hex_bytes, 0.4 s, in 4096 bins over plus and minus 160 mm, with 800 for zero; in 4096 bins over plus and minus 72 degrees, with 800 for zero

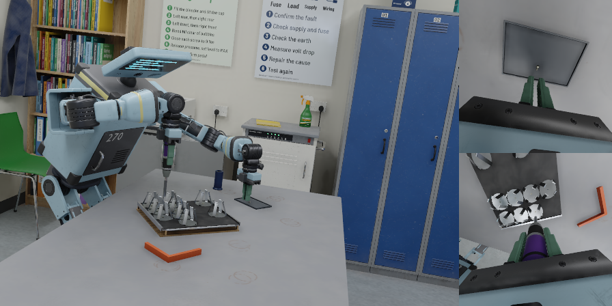R -180 403 1762, 0 100 0, 44 0 -90, 33. L 141 617 2127, 0 100 1, 63 1 -78, 9. Base. Camera 649, 2 20 98, 99 -11 0

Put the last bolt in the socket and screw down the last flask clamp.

800800800800800800FFF8397F284780080182BD3B800800800
